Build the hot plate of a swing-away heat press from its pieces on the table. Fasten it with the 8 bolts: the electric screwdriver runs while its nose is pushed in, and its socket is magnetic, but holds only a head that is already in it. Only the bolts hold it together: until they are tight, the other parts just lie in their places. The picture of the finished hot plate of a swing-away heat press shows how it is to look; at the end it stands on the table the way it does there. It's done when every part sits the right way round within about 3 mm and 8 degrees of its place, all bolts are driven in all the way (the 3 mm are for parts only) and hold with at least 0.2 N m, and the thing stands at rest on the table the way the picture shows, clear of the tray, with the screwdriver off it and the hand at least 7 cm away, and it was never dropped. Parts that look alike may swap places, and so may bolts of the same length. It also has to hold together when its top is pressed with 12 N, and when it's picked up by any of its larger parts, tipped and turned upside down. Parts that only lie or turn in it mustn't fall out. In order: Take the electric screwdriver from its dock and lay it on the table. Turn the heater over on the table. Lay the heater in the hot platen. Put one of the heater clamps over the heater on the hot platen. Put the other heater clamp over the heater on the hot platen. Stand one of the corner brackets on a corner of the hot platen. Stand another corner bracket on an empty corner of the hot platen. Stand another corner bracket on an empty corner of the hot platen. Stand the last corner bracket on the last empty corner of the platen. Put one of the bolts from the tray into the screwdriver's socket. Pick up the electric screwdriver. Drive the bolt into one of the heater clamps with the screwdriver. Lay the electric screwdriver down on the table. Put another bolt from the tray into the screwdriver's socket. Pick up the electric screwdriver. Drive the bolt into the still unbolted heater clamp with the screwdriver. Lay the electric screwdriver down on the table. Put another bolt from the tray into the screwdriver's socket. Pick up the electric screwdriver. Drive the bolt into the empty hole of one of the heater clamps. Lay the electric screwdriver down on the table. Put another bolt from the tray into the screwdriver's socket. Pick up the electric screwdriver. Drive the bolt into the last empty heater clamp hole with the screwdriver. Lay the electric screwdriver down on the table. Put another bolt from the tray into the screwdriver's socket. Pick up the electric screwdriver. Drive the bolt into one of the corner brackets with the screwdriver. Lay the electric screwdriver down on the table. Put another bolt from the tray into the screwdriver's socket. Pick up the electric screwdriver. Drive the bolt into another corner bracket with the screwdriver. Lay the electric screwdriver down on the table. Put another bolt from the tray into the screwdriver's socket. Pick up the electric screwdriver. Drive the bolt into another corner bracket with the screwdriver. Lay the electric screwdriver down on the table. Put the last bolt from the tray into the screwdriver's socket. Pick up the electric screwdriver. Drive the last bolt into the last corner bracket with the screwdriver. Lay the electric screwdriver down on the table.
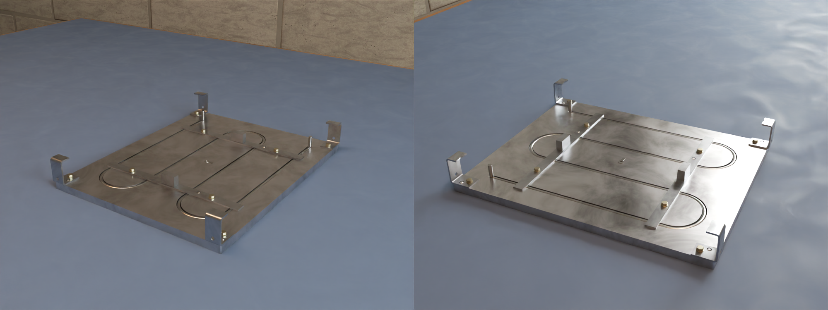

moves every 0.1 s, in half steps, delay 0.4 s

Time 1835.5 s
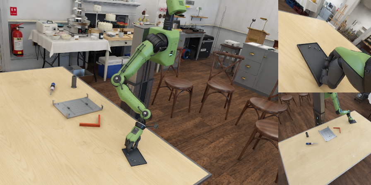C524 R525724545496600495440493421003t517534606i519560608m507543574r490540566e492648615

hold
hold
hold
hold
R500502500500500498500
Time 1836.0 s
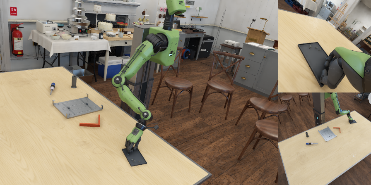C524 R525725545496600496440494421003t517534606i519560608m507543574r490540566e493650615

R500506502
R500504502
hold
Ri499500500
hold
Rt500499501
Rt500502501i500497500
Rt500504501i500495500
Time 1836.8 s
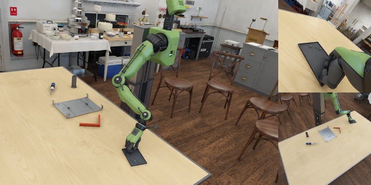C524 R525726545497600495440494421003t517534606i519560608m507543574r490540566e493650615

hold
Ri500495500
Rt500501500i500495500
Rt500501500
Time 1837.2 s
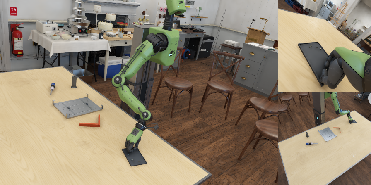C524 R525726545497600495440494421001t517535606i518559608m507543574r490540566e493650615

Rt500499500i500499500
Rt501502499i501497499m500500498r500500498
Ri501497498m500500497r500500497
Rt500503499m500500497r500500497
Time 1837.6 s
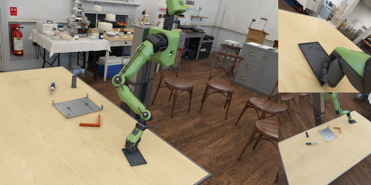C524 R525726545497600495440494421000t517539606i519553608m507543574r490540566e493650615

Ri500497499m500500497r500500497
Rm500500497r500500497
R500496500500500500500m500500497r500500497
R502492500m500500497r500500497
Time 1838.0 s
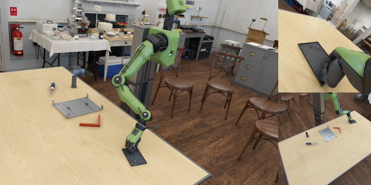C524 R525726545497600496439494421000t518539606i520552607m507543572r490540564e493650615

R502486500498500502500i501497498m500500497
R502484502m500500497r500501498
R500486502m500501498
R500490500r500501499
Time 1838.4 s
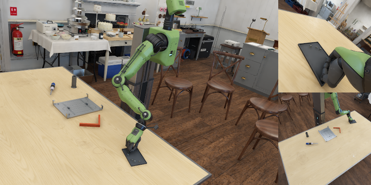C524 R525725545497600495440494421000t517539606i519551608m507543568r490540560e493650615

Rr500501499
R500498500500500500500
hold
Rt501503498
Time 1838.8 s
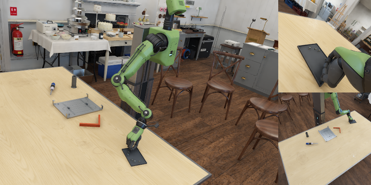C524 R525723545496600494440493421000t517539606i520551608m507544565r490541558e492648615

hold
hold
hold
hold
hold
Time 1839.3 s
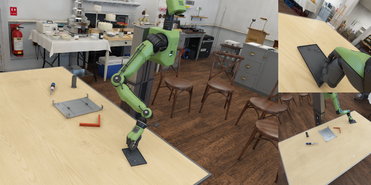C524 R525722545496600494440492421000t518539606i520551608m507544565r490542557e491648614

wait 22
Rt501503499
hold
hold
hold
hold
hold
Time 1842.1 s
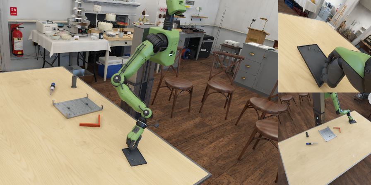C524 R525722545496600494440492421000t518539606i520551608m507544565r490542557e491648614

hold
R500498500
R500486500e500486500
R500468500e500468500
R500452500e500452500
R500446502e500444500
R498442502e500440500
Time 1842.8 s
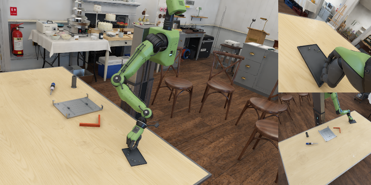C524 R525722545496600494440492421000t518539606i520551608m507544565r490542557e491648614

R498444500e502440500
R500452498e504448501
R500468500e506462503
R500486500
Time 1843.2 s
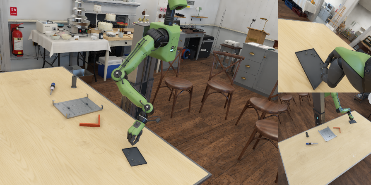C524 R525712545495600494440492421000t518539606i520551608m507544565r490542557e491640614

hold
hold
hold
hold
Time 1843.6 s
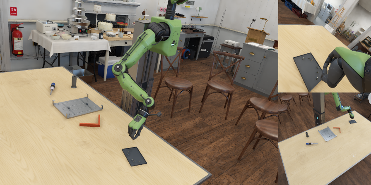C524 R525703545496600494440492421000t518539606i520551608m507544565r490542557e491630614

hold
R500500500
R492506488500500502500
R482512473501502506500
R467520454502502511500
R455526442504504513500
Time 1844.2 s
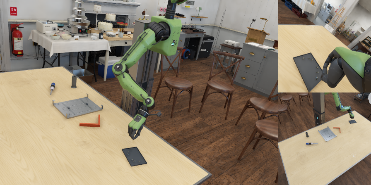C524 R525704545496600494440492421000t518539606i520551608m507544565r490542557e491629614

R455526446504504511500
R462522461505502509500
R475512479
R489502494502500502500
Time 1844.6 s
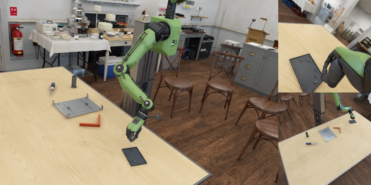C524 R521706540492600495439491421000t518539606i520551608m507544565r490542557e494630612

hold
hold
hold
hold
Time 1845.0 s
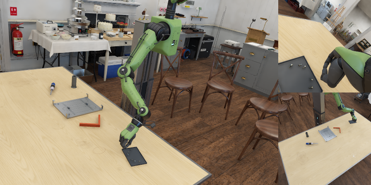C524 R513711531486599499438491422000t518539606i520551608m507544565r490542557e501632608

B496500499
R496500501500502500500 B485500496
R489500502498502500500 B471500491
R476500508498504500500 B457501484
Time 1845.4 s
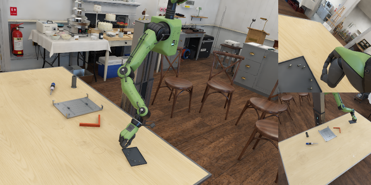C524 R513711531485599499438490422000t518539606i520551608m507544565r490542557e501631608

R468500511498504502500 B447501480
R472500509498504502500 B439502480
R487500506 B437502480
B438502481
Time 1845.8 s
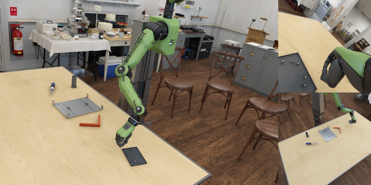C524 R505711536485599499437490423000t518539606i520551608m507544565r490542557e496631612

R504500499 B444501485
R511498496 B452501487
R515498494500498500500 B464501490
R517500495502498500500 B478501494
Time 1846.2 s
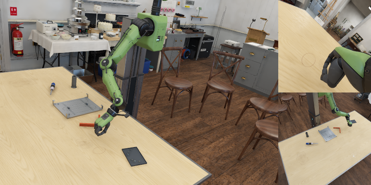C524 R472712557484599500431489429000t518539606i520551608m507544565r490542557e471631631

R522500492502496500500 B490500497
B491501491
R496502499500502502500 B484501477
R460504518497508504500 B472501462
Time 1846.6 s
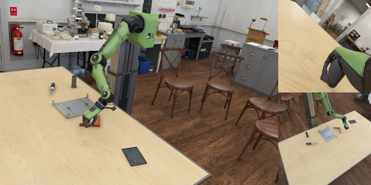C524 R454711572485599500429489431000t518539606i520551608m507544565r490542557e453631647

R436504532493510503500 B462502449
R431506535493510503500 B454503437
R439508534495510505500 B449504430
R457506527497510504500 B445504426
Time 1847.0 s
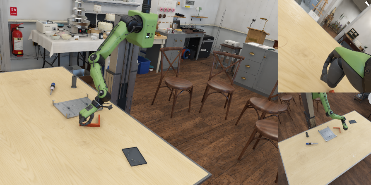C524 R445712577484599502426489434000t518539606i520551608m507544565r490542557e447631653

R472502522497506504500 B444504425
R483498515 B445504425
R495498507 B448504429
R509496493 B453503437
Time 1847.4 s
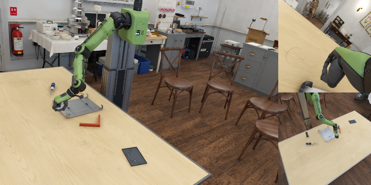C524 R393714617482598504412485456000t518539606i520551608m507544565r490542557e419629683

R522494477500496498500 B460503447
R533492463502494498500 B469502459
R536492455503492496500 B479501473
R542492442503488494500 B490501489
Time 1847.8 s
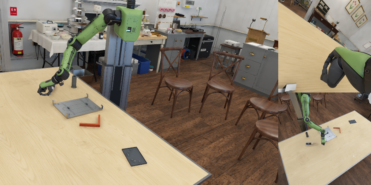C524 R354714665482598507404484478000t518539606i520551608m507544565r490542557e395628723

R545492441503488494500
R539492450501490496500
R523496472500494498500
R508498491
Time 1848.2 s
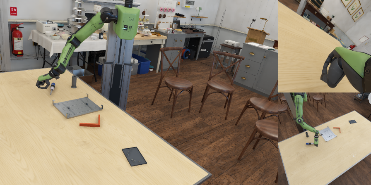C524 R347712684485599508402487483000t518539606i520551608m507544565r490542557e388629746

R502500498
R502500498500500500500
R503500496
R503500496
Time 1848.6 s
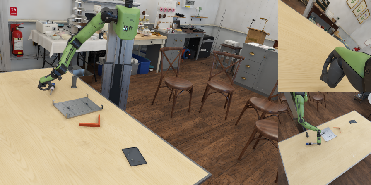C524 R353711675488599509403490477000t518539606i520551608m507544565r490542557e390631743

R502500498500498500500
hold
R500498502500500500500 B500500500
R500498500500502500500
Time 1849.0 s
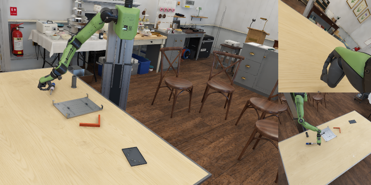C524 R353711675488599509403490477000t518539606i520551608m507544565r490542557e391631742

hold
hold
hold
hold
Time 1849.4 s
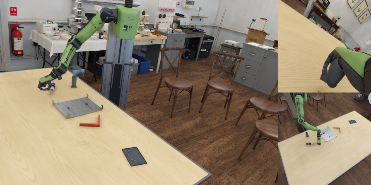C524 R353711675488599509403490477000t518539606i520551608m507544565r490542557e391631743

R500500500
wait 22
R504502501
R512508502500502498500
R521518506501502494500
R531528509499504492500
R534534514499504492500
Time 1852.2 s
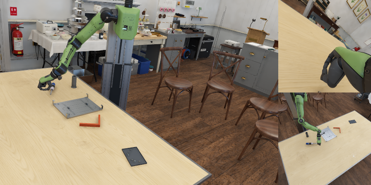C524 R353711675488599509403490477000t518539606i520551608m507544565r490542557e391631742

R530532513501504492500
R524528514503504494500
R518522513503502496500
R510518512501502496500
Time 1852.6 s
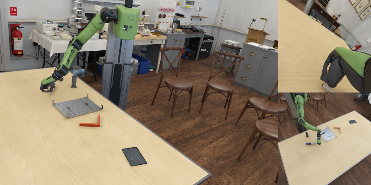C524 R358715676492599509402494479000t518539606i520551608m507544565r490542557e393633743

R503514509
R499510506
hold
hold
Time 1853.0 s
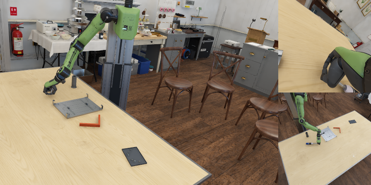C524 R363721679497599510402499481000t518539606i520551608m507544565r490542557e396636743

hold
hold
hold
hold
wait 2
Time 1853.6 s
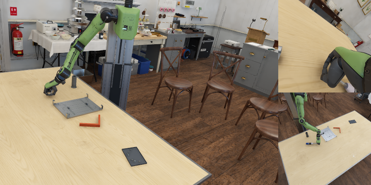C524 R363722680497599510402499482000t518539606i520551608m507544565r490542557e397637743

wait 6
R500500502t500502499
R499500504
R499500508
R499498508
R499498508
R499500508
hold
R499500504
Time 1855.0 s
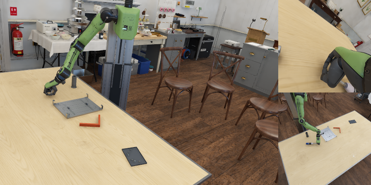C524 R363723681497599510402499482000t518539606i520551608m507544565r490542557e397636744

R499500504500500500500
R499502506
hold
hold
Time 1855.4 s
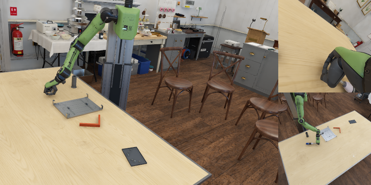C524 R362722682497599510402499482000t518539606i520551608m507544565r490542557e396636745

R502502502
R501504504
hold
R499502504496500499500
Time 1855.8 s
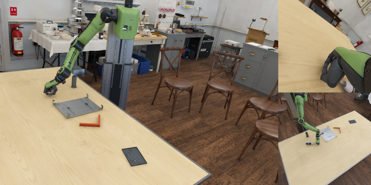C524 R362723683497599510402499481000t518539606i520551608m507544565r490542557e396636746

R499502506490500498500
R497500506482500497500
R495498507478500496500
R493496505479500494500
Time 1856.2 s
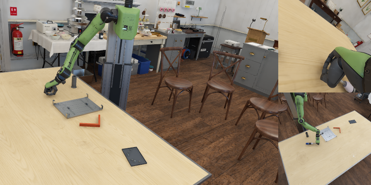C524 R362723683497599510402499481000t518539606i520551608m507544565r490542557e396636746

R493496503483500495500
R492498501488500498500
R490500498494500499500
R490500498
